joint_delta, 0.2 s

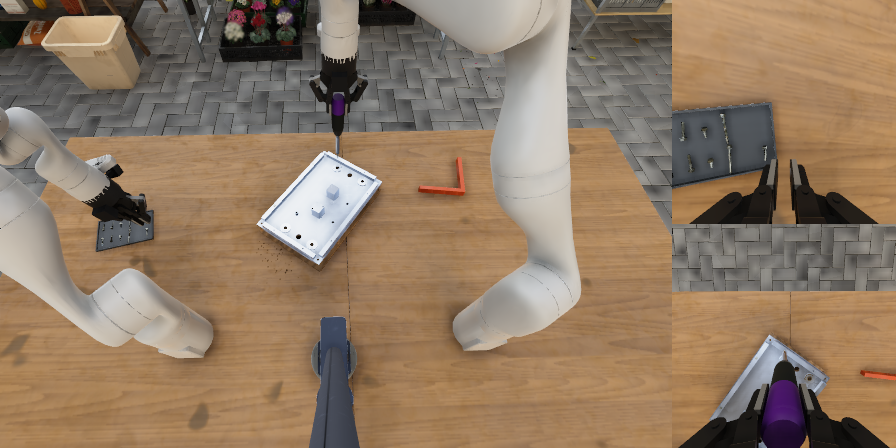R joints 30 39 -5 61 3 80 -34, 549 -23 250, 0 1 -100, 0 -100 -1, 31. L joints -46 31 -9 121 -10 35 37, 349 497 73, 3 -20 -98, 15 -97 20, 13. Camera -94 -2 808, 49 -1 -87, -2 -100 0

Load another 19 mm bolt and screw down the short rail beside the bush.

R500500500499500501500470 L527512534521510436455500
